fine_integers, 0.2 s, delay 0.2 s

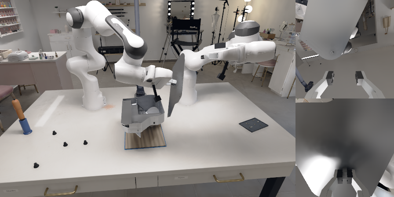R 496 147 352, 0 97 -24, -77 -15 -62, 8. L 528 278 481, -11 -99 -9, 95 -13 28, 42. Camera 1289 -27 695, -88 6 -47, 7 100 -2
49626,14737,35219,-16806,7894,6119,755,52769,27796,48080,14722,9853,-10398,4194

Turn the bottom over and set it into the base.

47718,12239,35065,-19699,7217,4349,1,52723,27938,48076,14780,9797,-10459,4928
